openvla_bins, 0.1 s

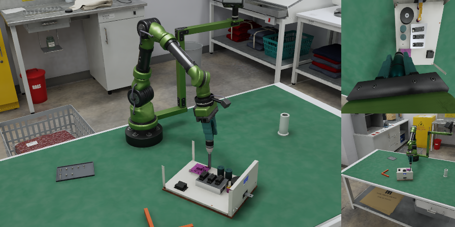R 149 76 1427, 21 90 38, -45 43 -78, 31. Camera 905, -4 -89 -46

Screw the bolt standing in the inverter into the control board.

128 123 125 128 128 128 0
